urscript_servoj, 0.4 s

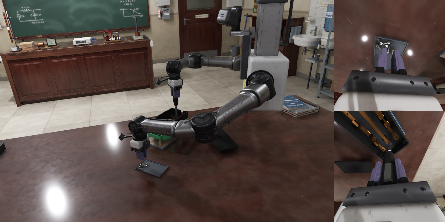R joints 90 17 -83 96 91 -97 46, 500 -7 233, 0 -1 -100, 55 -84 0, 29. L joints 70 49 -77 69 79 -84 2, 614 416 63, 1 1 -100, -32 -95 -2, 14. Torso joints 263. Base. Camera 248 1432 779, 19 -89 -41, -98 -19 -6
servoj([1.5794, 0.3037, -1.4564, 1.6792, 1.5942, -1.6934, 0.7980]) # right
rq_move(176) # right
servoj([1.2293, 0.8468, -1.3392, 1.2039, 1.3713, -1.4619, 0.0262]) # left
rq_move(217) # left
set_torso([0.263])
set_base([0.000, 0.000, 0.0000])

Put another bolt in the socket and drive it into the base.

servoj([1.5884, 0.3048, -1.4465, 1.6805, 1.6019, -1.7013, 0.7998]) # right
rq_move(254) # right
servoj([1.2106, 0.8732, -1.3266, 1.1995, 1.4225, -1.4728, -0.2299]) # left
set_base([0.000, 0.000, -0.0003])
